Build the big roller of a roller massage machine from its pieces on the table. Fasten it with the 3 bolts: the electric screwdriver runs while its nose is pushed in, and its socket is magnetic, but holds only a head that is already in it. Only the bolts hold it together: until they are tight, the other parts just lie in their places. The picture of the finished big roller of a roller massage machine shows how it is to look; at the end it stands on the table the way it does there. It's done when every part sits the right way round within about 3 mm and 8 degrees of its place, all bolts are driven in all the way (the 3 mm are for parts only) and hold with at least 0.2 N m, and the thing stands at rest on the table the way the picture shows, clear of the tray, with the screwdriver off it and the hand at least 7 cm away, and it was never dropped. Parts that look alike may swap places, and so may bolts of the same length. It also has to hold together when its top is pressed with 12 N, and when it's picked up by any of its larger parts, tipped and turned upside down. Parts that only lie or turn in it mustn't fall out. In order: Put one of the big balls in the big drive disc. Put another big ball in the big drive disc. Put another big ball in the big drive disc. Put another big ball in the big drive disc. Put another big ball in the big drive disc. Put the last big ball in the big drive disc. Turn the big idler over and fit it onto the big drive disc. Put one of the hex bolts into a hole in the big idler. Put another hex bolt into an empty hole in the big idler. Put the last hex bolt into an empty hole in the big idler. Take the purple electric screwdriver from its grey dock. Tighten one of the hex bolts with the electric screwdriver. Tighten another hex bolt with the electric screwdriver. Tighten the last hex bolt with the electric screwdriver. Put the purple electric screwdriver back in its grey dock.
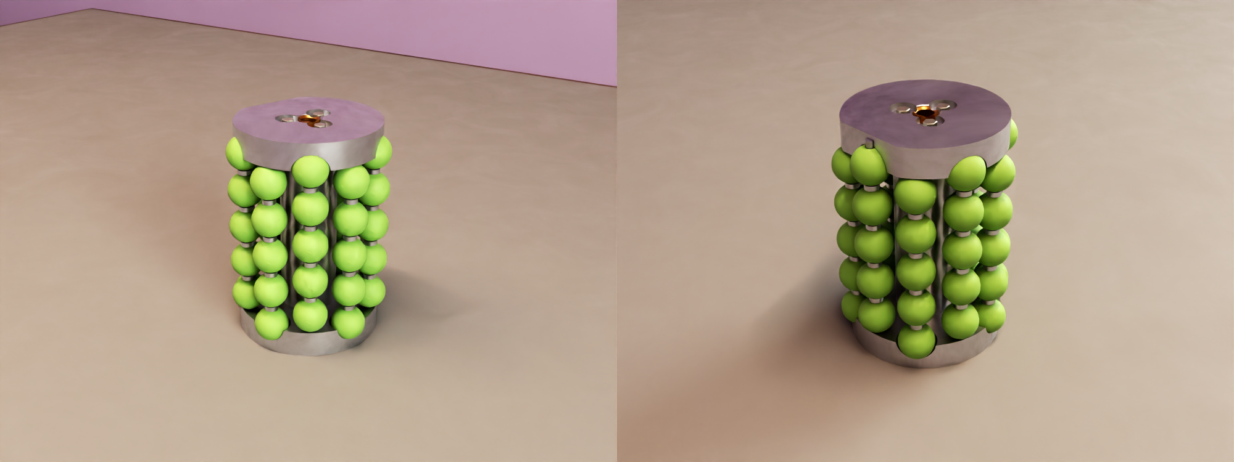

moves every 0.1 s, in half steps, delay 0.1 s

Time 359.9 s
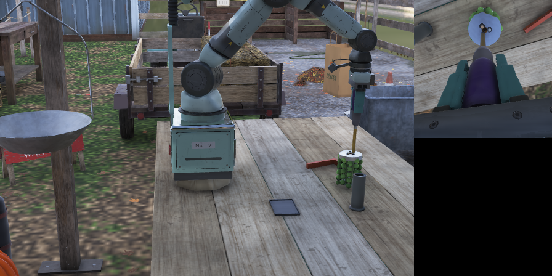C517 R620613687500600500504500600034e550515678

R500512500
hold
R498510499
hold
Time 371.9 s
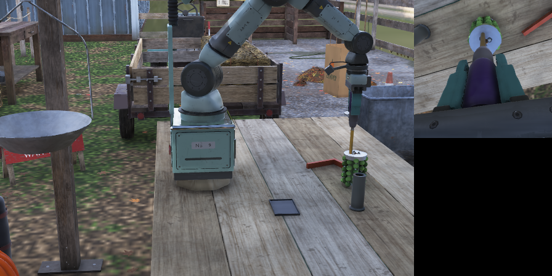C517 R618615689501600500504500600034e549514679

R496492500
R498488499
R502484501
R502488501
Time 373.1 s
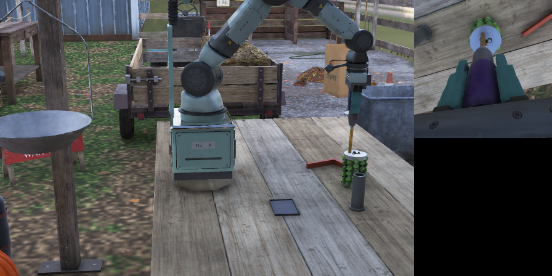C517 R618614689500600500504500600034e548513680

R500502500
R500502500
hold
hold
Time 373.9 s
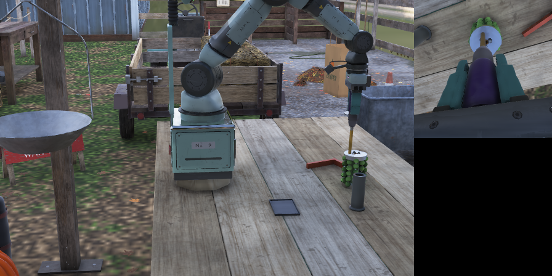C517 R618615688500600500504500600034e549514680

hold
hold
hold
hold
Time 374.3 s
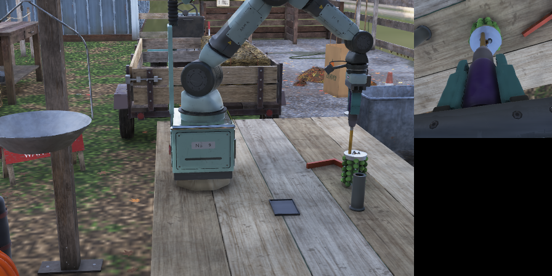C517 R618615688500600500504500600034e549514680

R500502500
R500504500
R500506500
R500508500
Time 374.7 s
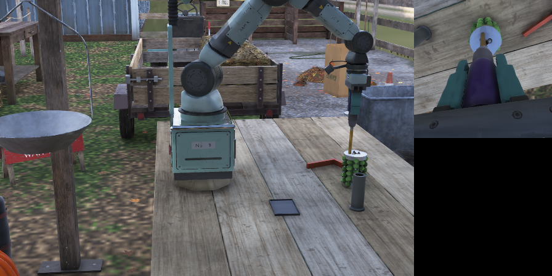C517 R618615688500600500504500600034e549514680

hold
R500506500
hold
hold
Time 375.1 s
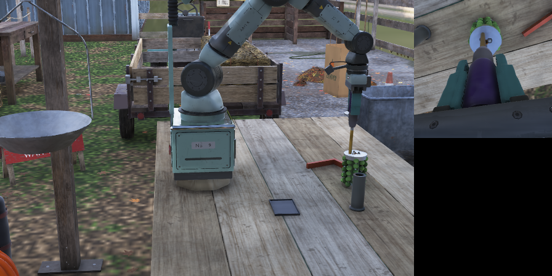C517 R618615688500600500504500600034e549514680

R498508499
hold
hold
hold
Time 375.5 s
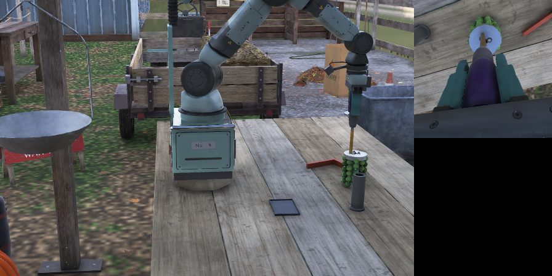C517 R618615688501600500504500600034e549514680

hold
R497508501
hold
R496508500
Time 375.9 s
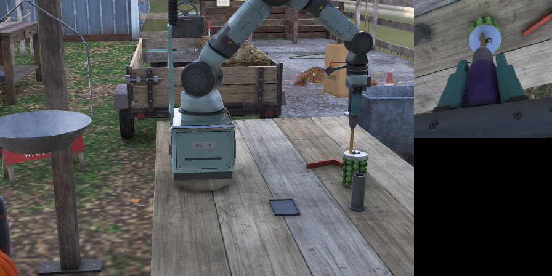C517 R618616689501600500504500600034e549514680

hold
R497510498
hold
R497510501
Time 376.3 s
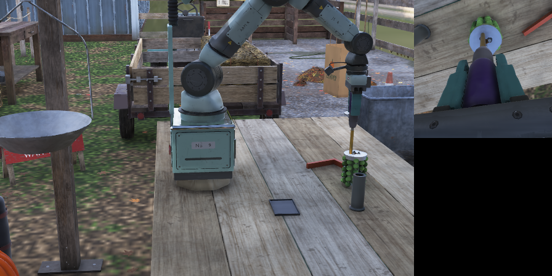C517 R618616688501600500504500600034e549514680

hold
hold
hold
R496510500
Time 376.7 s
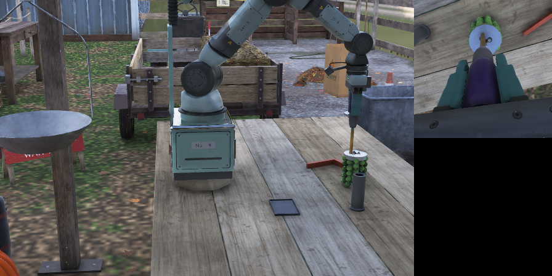C517 R618616688501600500504500600034e549514680

hold
R496512500
hold
hold
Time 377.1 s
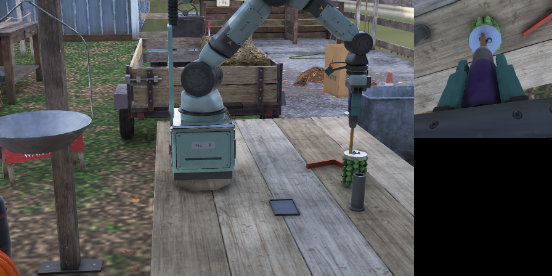C517 R618616688501600500504500600034e549514680

hold
R498514499
R497514501
hold
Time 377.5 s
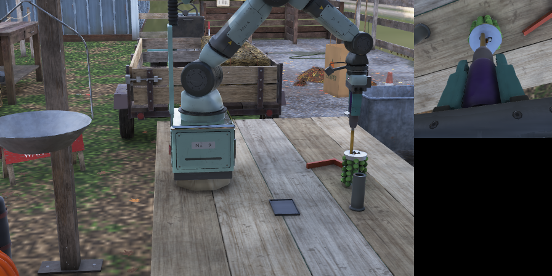C517 R618616688501600500504500600034e549514680

R496516500
hold
hold
hold
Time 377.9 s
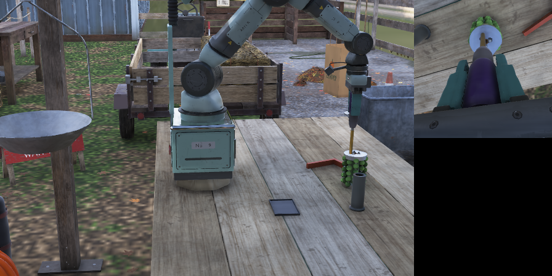C517 R618616689501600500504500600034e549514680

hold
R496518500
hold
hold
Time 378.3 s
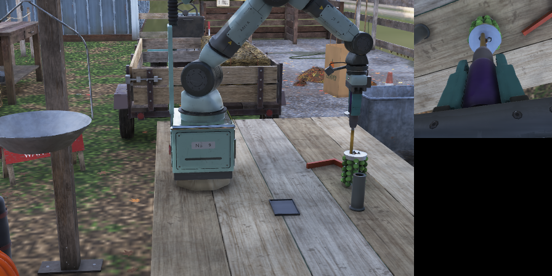C517 R618616688501600500504500600034e549514680

R498520499
hold
hold
R496522500
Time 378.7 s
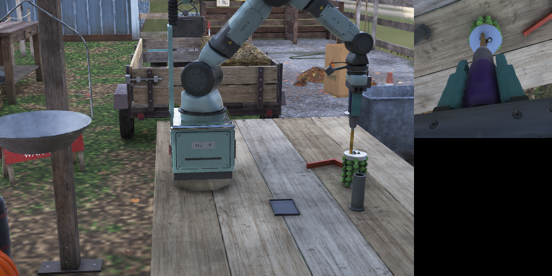C517 R618616689501600500504500600034e549514680

hold
hold
hold
hold
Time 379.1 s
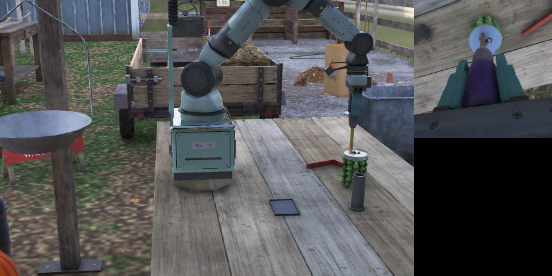C517 R618616689501600500504500600034e549514680

hold
hold
hold
hold
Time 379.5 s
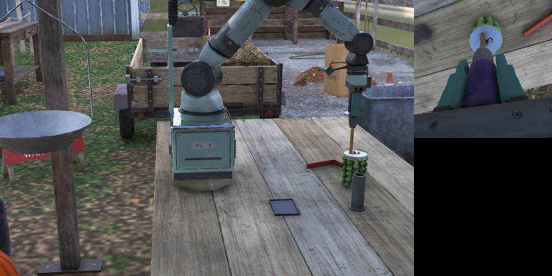C517 R618616689501600500504500600034e549514680

hold
hold
hold
hold
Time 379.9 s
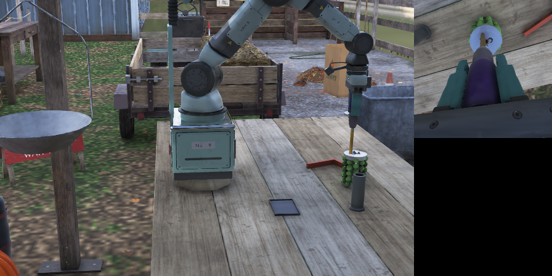C517 R618616689501600500504500600034e549514680

hold
hold
hold
hold
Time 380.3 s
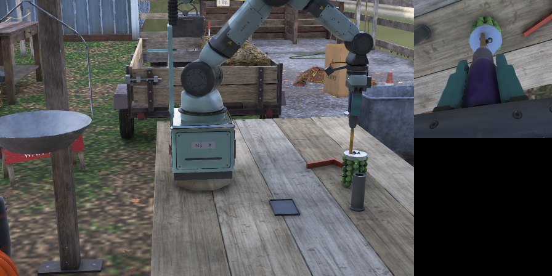C517 R618616689501600500504500600034e549514680

hold
hold
hold
hold
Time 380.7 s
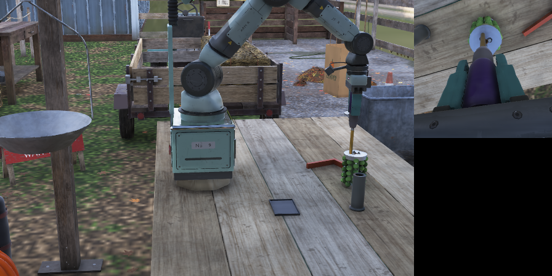C517 R618616688501600500504500600034e549514680

hold
hold
hold
hold
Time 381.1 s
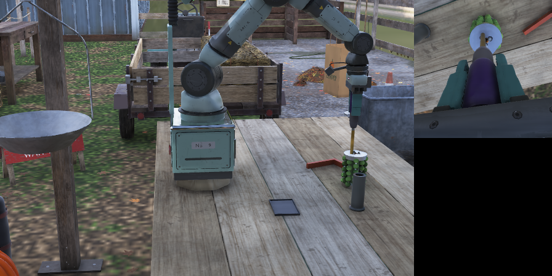C517 R618616688501600500504500600034e549514680

hold
hold
hold
R493522503501500503500
